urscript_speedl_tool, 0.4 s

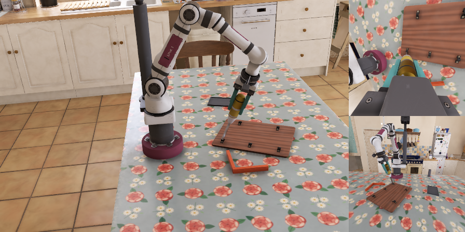R 198 649 1291, -28 94 21, 87 34 -36, 36. Camera 819, -3 46 89, 100 7 0

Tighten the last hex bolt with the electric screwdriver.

speedl(in_tool([0.034, -0.114, 0.013, -0.74, 0.00, -0.05]), a=5)
rq_move(171)
